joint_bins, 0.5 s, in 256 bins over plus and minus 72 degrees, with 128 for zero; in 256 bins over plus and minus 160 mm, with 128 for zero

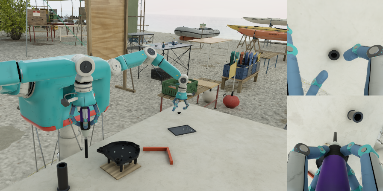R joints 100 67 -73 115 -70 92 108, 399 -209 287, 2 0 -100, -80 60 -1, 28, tips 0 -22 120, 20 0 119, 0 19 119, -21 0 120. L joints 27 102 -67 70 -59 56 -31, 277 737 43, 0 -1 -100, 100 0 0, 40, tips 0 27 111, 93 0 112, 0 -27 111, -96 0 108. Torso joints 400. Base. Camera 1049 -732 675, -57 76 -32, 79 61 5

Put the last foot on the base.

128 128 128 128 128 128 128 26 128 128 128 128 128 128 128 128 128 128 128 128 127 127 128 128 128 126 128 62 128 124 127 125 128 131 128 132 126 132 128 131 128 128 128 128
